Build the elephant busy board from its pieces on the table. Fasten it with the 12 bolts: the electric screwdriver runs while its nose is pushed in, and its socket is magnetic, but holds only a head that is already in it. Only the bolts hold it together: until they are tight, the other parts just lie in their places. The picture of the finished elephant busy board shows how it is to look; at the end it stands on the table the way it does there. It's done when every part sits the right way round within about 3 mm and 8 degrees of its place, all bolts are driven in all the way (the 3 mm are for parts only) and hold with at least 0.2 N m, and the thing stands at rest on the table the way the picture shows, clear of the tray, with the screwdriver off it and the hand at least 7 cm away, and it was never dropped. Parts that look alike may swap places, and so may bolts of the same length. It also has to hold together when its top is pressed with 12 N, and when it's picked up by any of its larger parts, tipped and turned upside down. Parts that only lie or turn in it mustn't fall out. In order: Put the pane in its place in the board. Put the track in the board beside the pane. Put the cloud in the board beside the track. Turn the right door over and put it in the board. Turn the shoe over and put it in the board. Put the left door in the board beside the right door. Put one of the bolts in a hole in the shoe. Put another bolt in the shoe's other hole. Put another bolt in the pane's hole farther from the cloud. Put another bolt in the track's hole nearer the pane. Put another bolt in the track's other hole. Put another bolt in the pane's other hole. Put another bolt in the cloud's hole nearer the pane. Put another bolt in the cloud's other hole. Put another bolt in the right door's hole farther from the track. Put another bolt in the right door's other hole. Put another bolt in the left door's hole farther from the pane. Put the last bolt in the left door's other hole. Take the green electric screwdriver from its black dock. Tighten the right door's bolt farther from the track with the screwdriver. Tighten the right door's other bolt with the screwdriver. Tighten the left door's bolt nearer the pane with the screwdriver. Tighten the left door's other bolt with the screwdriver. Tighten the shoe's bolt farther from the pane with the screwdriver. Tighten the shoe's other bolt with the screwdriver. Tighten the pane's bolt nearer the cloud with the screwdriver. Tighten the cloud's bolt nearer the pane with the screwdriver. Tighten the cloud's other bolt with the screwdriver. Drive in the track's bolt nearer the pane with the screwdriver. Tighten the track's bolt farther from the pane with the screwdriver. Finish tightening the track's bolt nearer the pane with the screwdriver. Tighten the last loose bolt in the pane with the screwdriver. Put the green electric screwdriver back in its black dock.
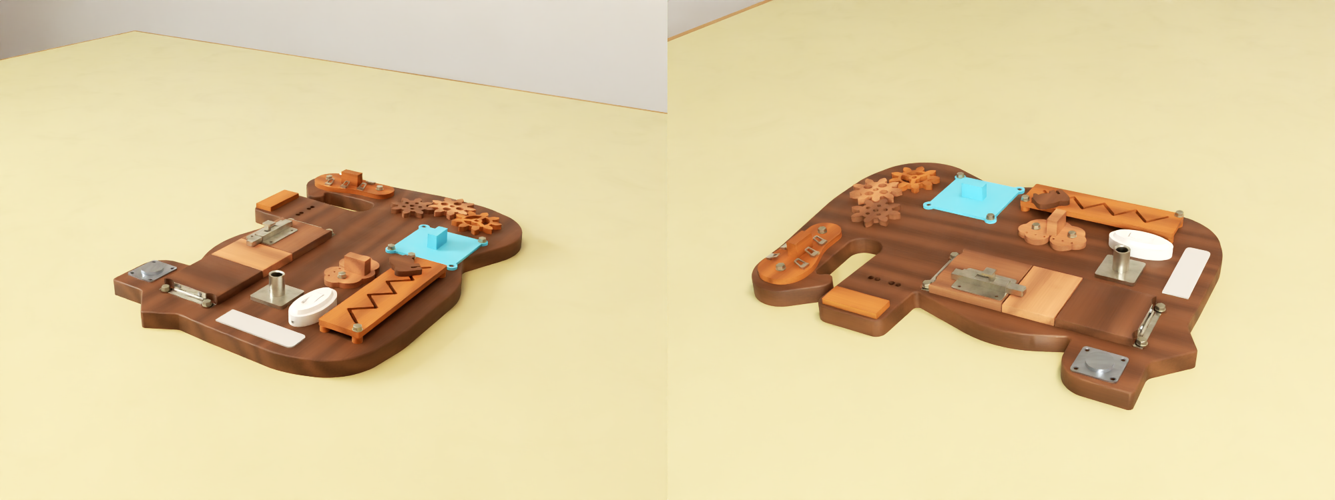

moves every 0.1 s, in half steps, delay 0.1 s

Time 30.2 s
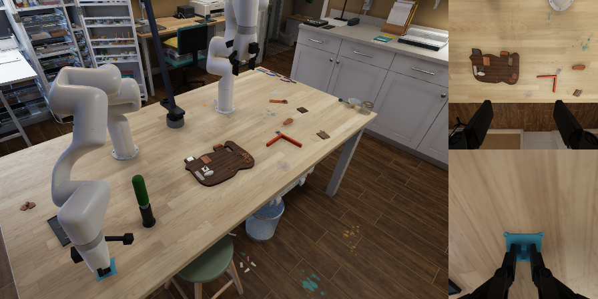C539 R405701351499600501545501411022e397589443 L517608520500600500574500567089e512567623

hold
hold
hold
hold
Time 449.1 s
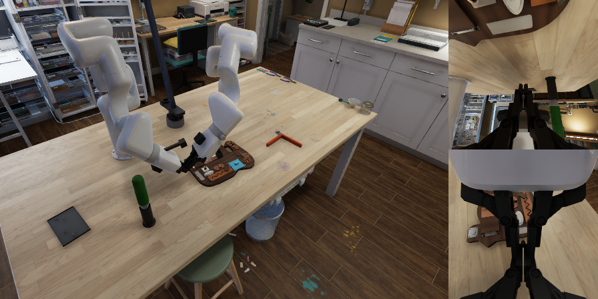C539 R460680444564571530542500409002e381564490 L463675445435570470542500409011e505583556

hold
hold
hold
hold
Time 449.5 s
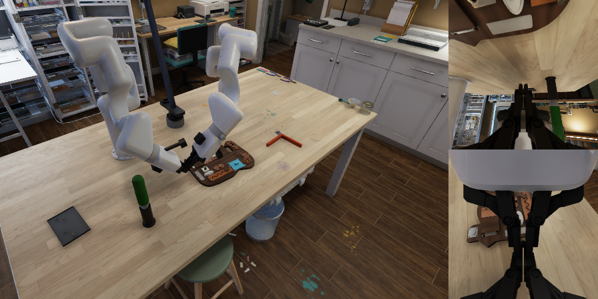C539 R460680444564571530542500409002e381564490 L463675445435570470542501409006e505583556

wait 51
R500500500500500500514
R500500500500500500503
hold
hold
hold
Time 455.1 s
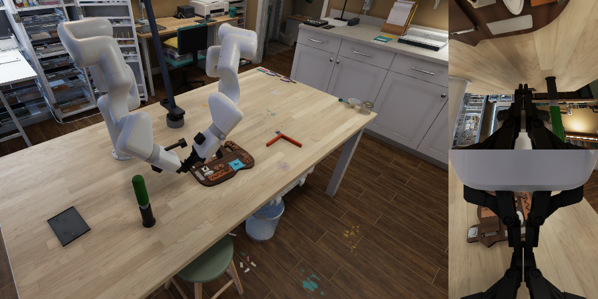C539 R460680444564571530542500409009e381564490 L463675446435570471542500409006e505583556

hold
R498500499
R482490494
R461480485 L500498500
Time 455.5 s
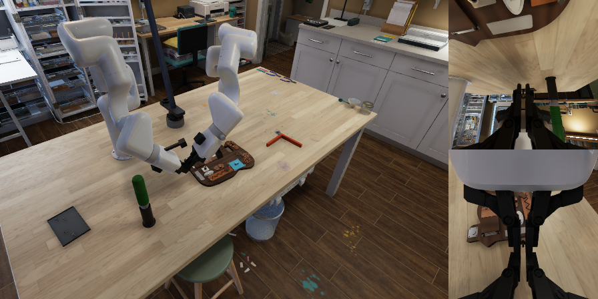C539 R458680443564571530542500409008e381564490 L463675446435570471542501409006e505583556

R438480479498504503500 L515492510500500497500
R419492480496508505500 L535484523502500494500
R409504474495518509500 L558500536507498485500
R406512461496530515500 L567532551513498474500
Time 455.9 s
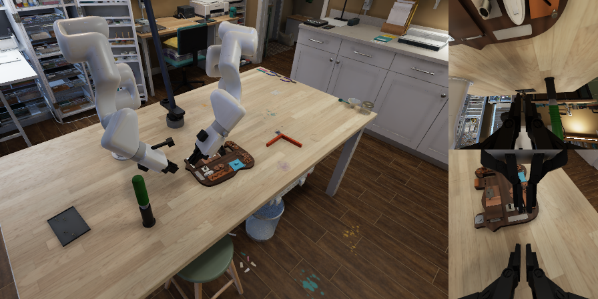C539 R443678438564574523536499407008e373564498 L470673449439574471543500410006e506580560

R410518449504542518500 L565556559516500470500
R412520438511554521500 L568556559515500468500
R411522435518564522500 L563554552514500470500
R408522440525574520500 L554552545513498474500
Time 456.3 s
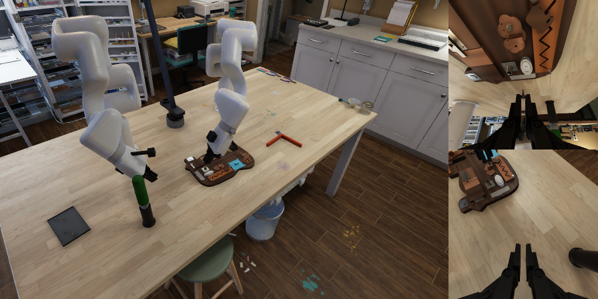C539 R422682425557582504493510401008e372564501 L485686463459589480543500410006e504577564

R403522449531584519500 L533546529511500483500
R404518457535588517500 L517538514506500492500
R406516464537592514500 L503528505502500497500
R411512470538594510500 L502516501
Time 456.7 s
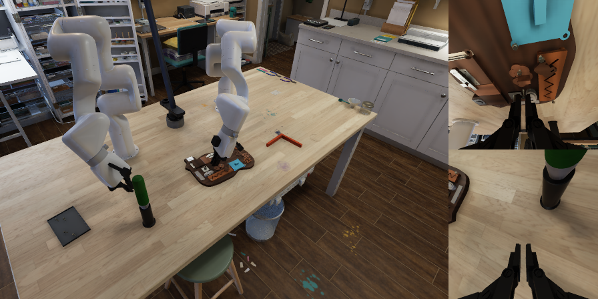C539 R405685417548587494441527424008e373564500 L488693465464592484543501410006e503578562

R419512479535594507500
R424514483536596506500 L502506501
R432516489536594503500
R436514490534592502500 L500502500
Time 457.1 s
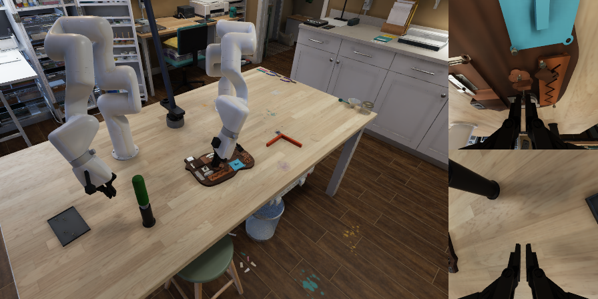C539 R388688414539591488408537486008e375564498 L489694466464592483544501410006e503579561

R441512494533592500500
R443512495531596499500
R447510493531596499500
R448508492531596496500
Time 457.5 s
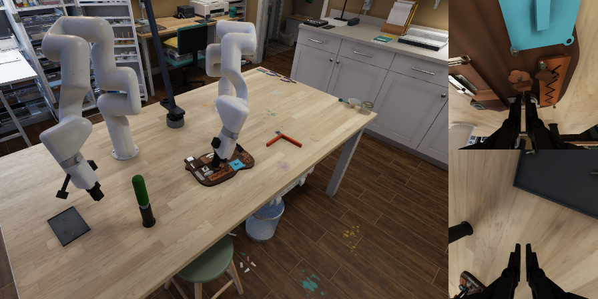C539 R375691412530595487427531561008e375564496 L489694465464592483544501410006e503579561

R450506483528596497500
R449508480528598497500
R457506474525588497500
R458506469521580496500
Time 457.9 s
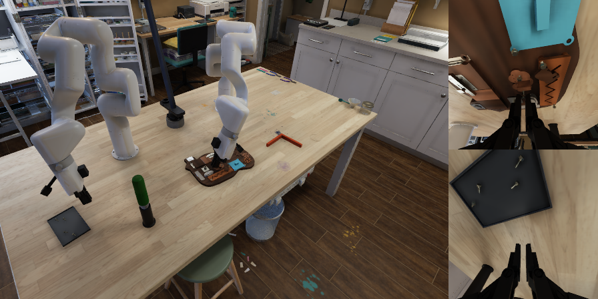C539 R365692408523596487482517597008e375564490 L489694465464592483544501410006e503579561

R461508462518572496500
R462508457517566498500
R463508453517564498500
R465508454515562497500
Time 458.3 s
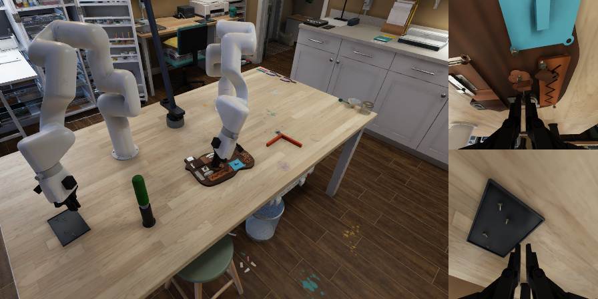C539 R359694400520597489524506597008e374565480 L489694465464592483544501410006e503579561

R470506464512552497500
R478504473508538499500
R488504486504522501500
R495504493
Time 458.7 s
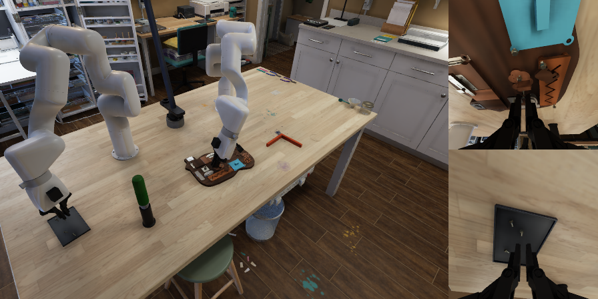C539 R354695394517598490552500586008e373567473 L489694465464592483544501410006e503579561

hold
hold
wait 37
L500504500
L500510500
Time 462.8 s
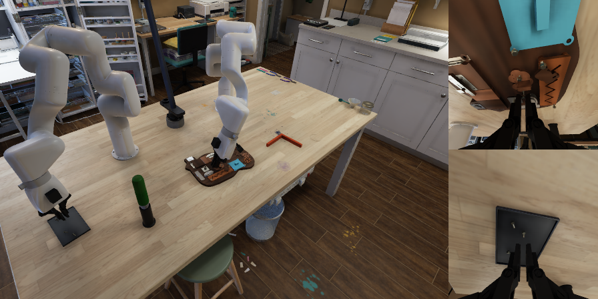C539 R354695394517598490552500586008e373567473 L489694465464592483544501410006e503579561

hold
L500504500
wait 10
L500506500
hold
L499504502
L499504504
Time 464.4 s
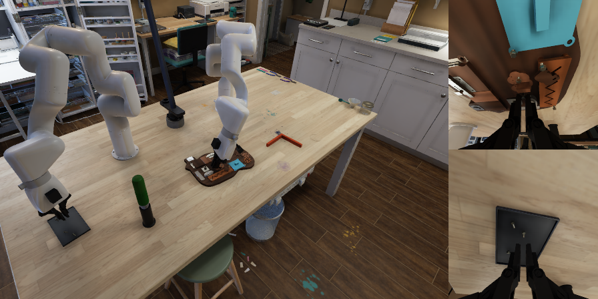C539 R354695394517598490552500586008e373567473 L489695465464592483544501410006e503579561

L501504506
L503504502
hold
L501506498
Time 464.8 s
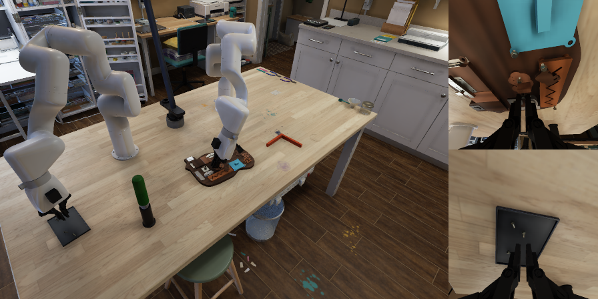C539 R354695394517598490552500586008e373567473 L489695465464592483543501410006e504579561

L500506497
hold
L497504500
L496504502
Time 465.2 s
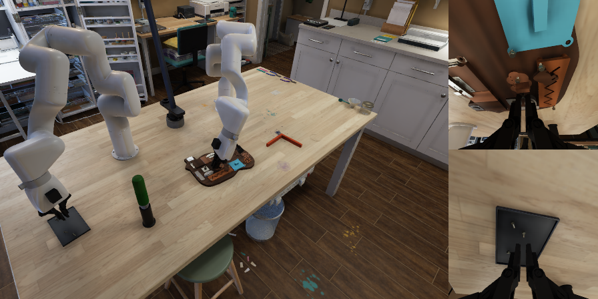C539 R354695394517598490552500586008e373567473 L489695465464592483544501410006e504579561

L493504505
hold
L495504506
L496506505
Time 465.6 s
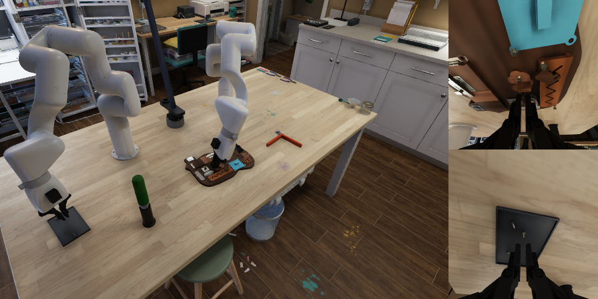C539 R354695394517598490552500586008e373567473 L488695465464592483544500410006e503579561

L498506506
L501504506
L502504507
L503506505
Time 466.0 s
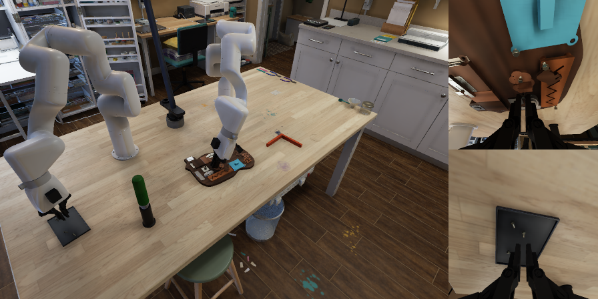C539 R354695394517598490552500586008e373567473 L488695466464592483543500410006e503579561

L505506504
L504506501
L506506499
L506506499
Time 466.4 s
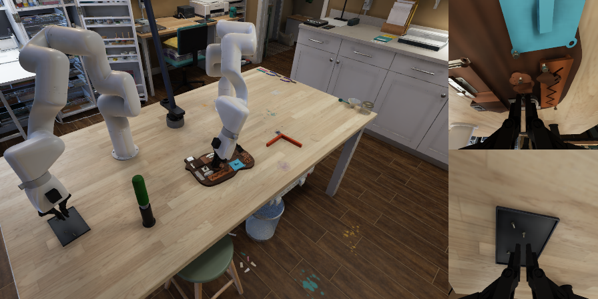C539 R354695394517598490552500586008e373567473 L489695466464592483543501410006e504579561

L506504499
L502502501
L500502500
L500502500498500499500
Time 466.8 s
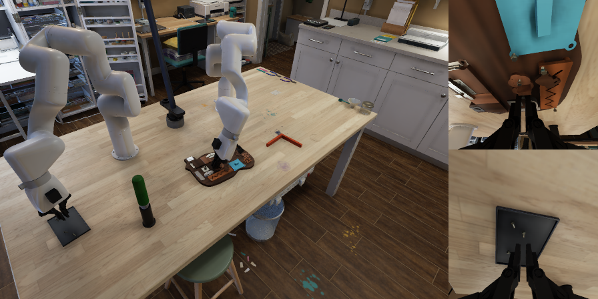C539 R354695394517598490552500586008e373567473 L489695466464592483543501410006e504579561

L500504500
L500504500
L500504500
L500504500
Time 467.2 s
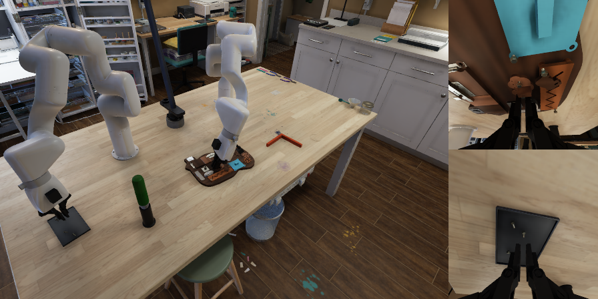C539 R354695394517598490552500586008e373567473 L489696466464592483543500410006e504579560

L500504500499500502500
L500506500
L500506500
hold
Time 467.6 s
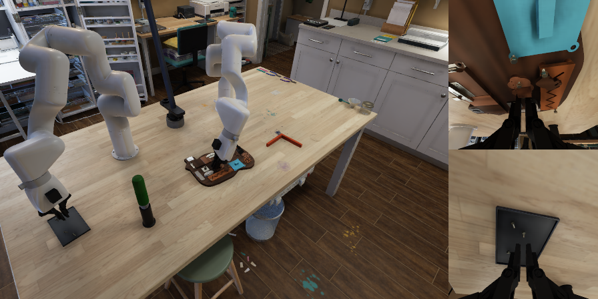C539 R354695394517598490552500586008e373567473 L489696466463591482543500410006e504579560

L499504502
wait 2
L499504502502500501500
L500500500500500500500
hold
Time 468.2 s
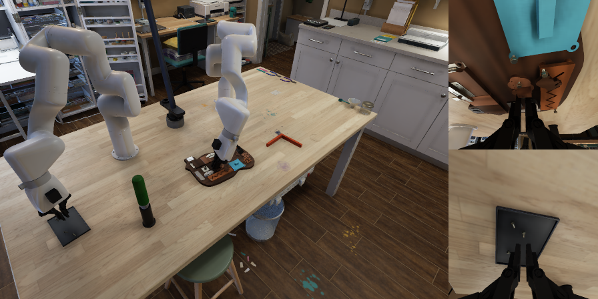C539 R354695394517598490552500586008e373567473 L489696466463591482544500410006e504579560

hold
hold
hold
hold
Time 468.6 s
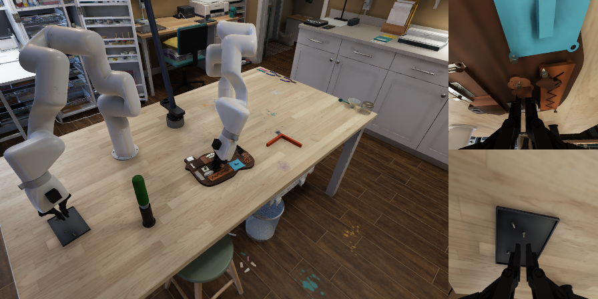C539 R354695394517598490552500586008e373567473 L489696466463591482543500410006e504579560

hold
hold
hold
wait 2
L500502500501500498500
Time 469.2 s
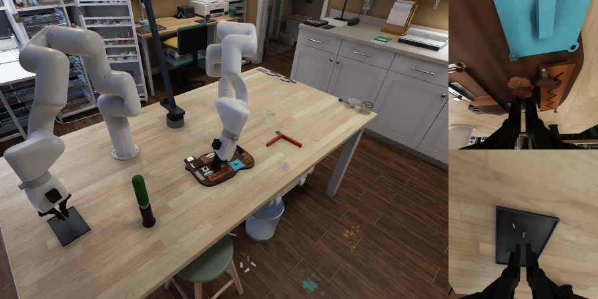C539 R354695394517598490552500586008e373567473 L489696466463591482543500410006e504579560

L498502499
L498502499501500498500
hold
hold
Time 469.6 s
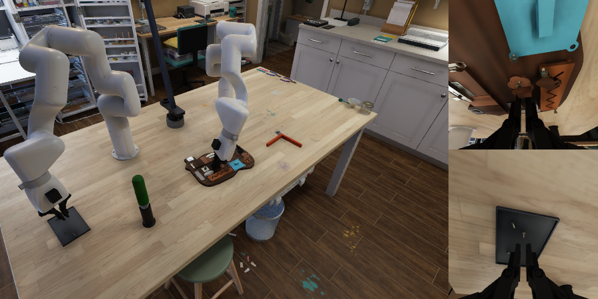C539 R354695394517598490552500586008e373567473 L489696466464592483544500410006e504579560

hold
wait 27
R500502500
R500510500500502500500
R499520502500504500500
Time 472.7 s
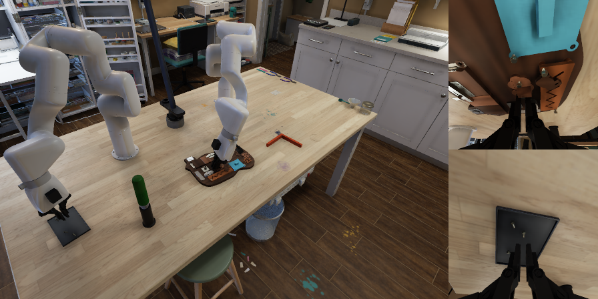C539 R354696394517598490552500585008e373567473 L489696466464592483544500410006e504579560

R500522503
R500516500
R501512498
R500510500
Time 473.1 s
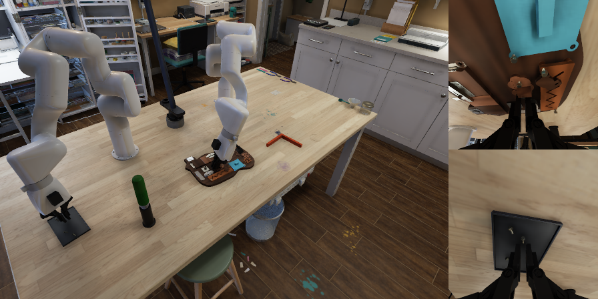C539 R354699394517598489553500585008e372568470 L489696466464592483544500410006e504579560

R500506500
R501504498
hold
R500502500
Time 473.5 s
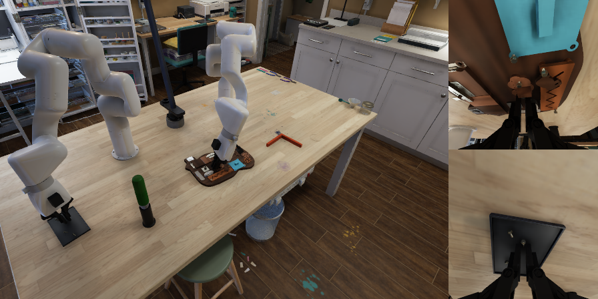C539 R354700394517598489553500585008e372569469 L489696466464592483544500410006e504579560

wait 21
R500502500500500500495
hold
hold
hold
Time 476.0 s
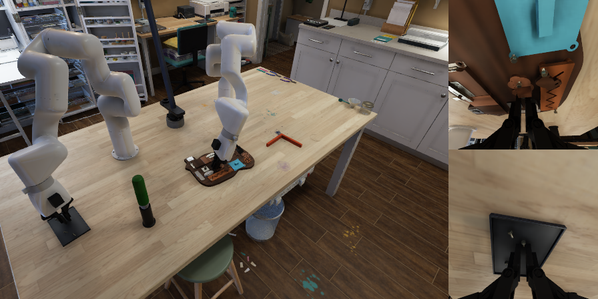C539 R354701394517598489553500585003e372569469 L489696466464592483544500410006e504579560

R500496500
hold
R500502500
hold
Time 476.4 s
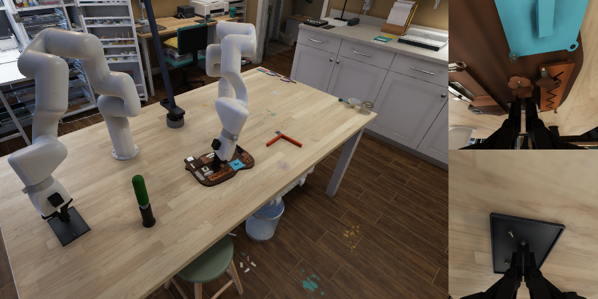C539 R354700394517598489553500585002e372569469 L489696466464592483544500410006e504579560

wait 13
L500502500500500500515
L500502500500500500505
hold
hold
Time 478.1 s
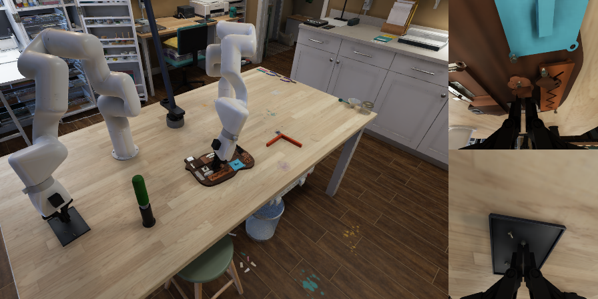C539 R354701394517598489553500585002e372569469 L489696466464592483543500410010e504579560

R502494501
R505474504497492500500
R512454504494478501500
R525452510488448503500
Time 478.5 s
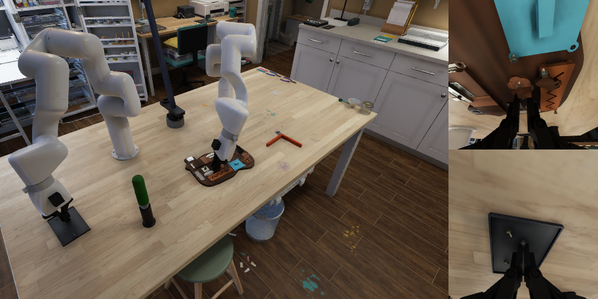C539 R354697395517598489550501587002e373567474 L489697466464592483543500410011e504579560

R539468518483422505500
R548480520479408504500 L500492500
R548484517476406504500 L498482499
R549490521476406504500 L500468497
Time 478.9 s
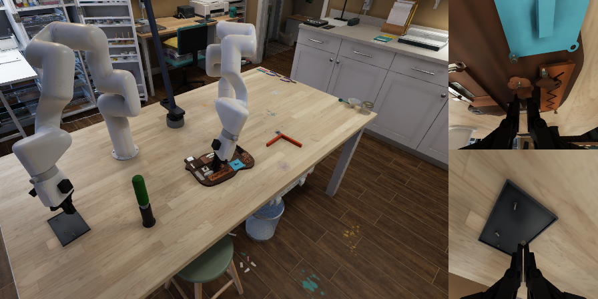C539 R362691398521597487498514599002e375565482 L489696466464592483544500410011e503579561

R551494523475406506500 L495458493499500504500
R554498525473404505500 L482446478494500511500
R554498525472404503500 L462438465489502520500
R554494525472406503500 L445430454486502527500
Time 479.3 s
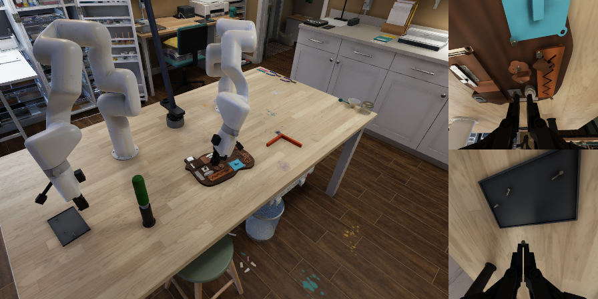C539 R373690403527595486436529571002e376564488 L486687463460589480544500410011e504577564

R557492525471408505500 L446430452486502530500
R560490527469406504500 L447430448486502530500
R560490527469408501500 L450438450488502528500
R562488528467408500500 L454464458490500523500
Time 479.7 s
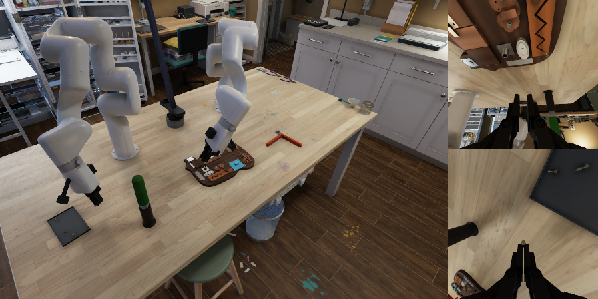C539 R386688408535593486407536502002e376564495 L474671452441576473542500409011e506578563

R566488532466406498500 L459490468493500515500
R571486533465406495500 L462514483
R574486533467410494500 L476516489
R580484535465410493500 L487514494499500502500
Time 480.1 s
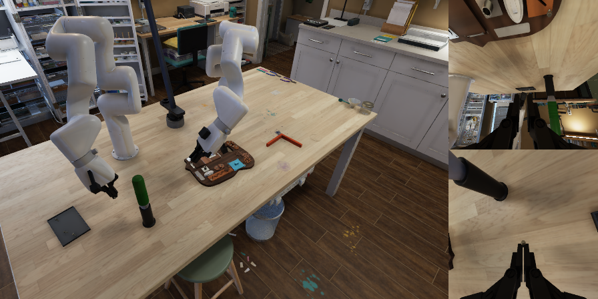C539 R399686414544589490424531443002e375564500 L467671447436571471542500409011e506581559

R586482540463408491500 L490510497
R589482542466412488500e497502510 L498506499
R596484546467414484500 L498502499
R597484549474422482500 L498502499
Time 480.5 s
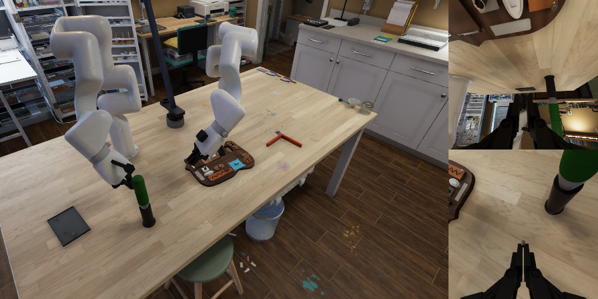C539 R417682423553585500477514404002e373564503 L466672446435570470542500409011e506582558

R596482550478430480500
R597478549485440480500
R597480549493452479500
R600480548499462482500 L500500500
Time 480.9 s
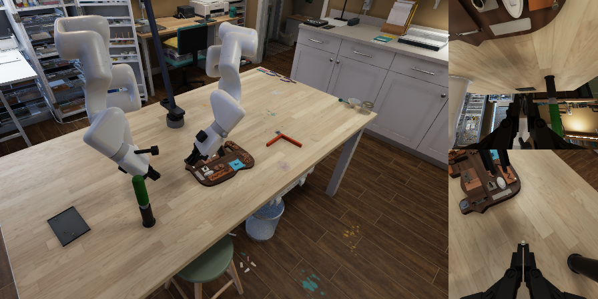C539 R440677434562577517528499404002e374564500 L465673446436570470542500409011e506582558

R591488546506472487500
R575498537506482489500
R556512526505492494500
R536520519
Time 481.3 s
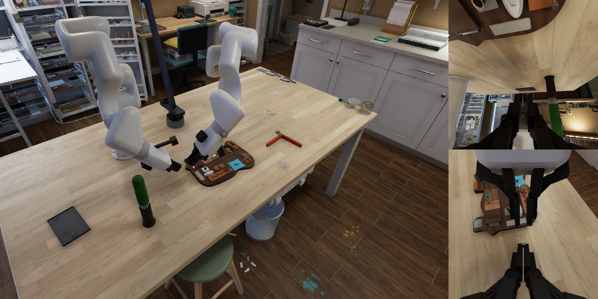C539 R454676442564571529542499409002e378564494 L465673446436570470542500409011e506582558

R526520513501500498500
R513516506
R507510501
R503506500
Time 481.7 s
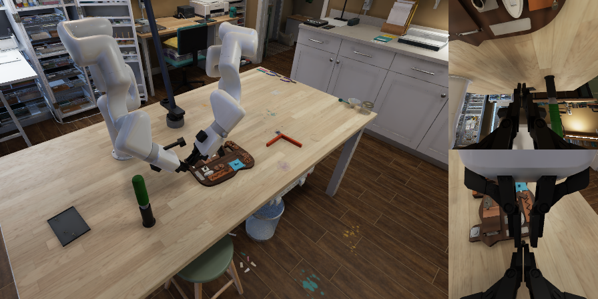C539 R459680444564570530542500409002e381564490 L465673446436570470542500409011e506582558

hold
R502502501
hold
hold
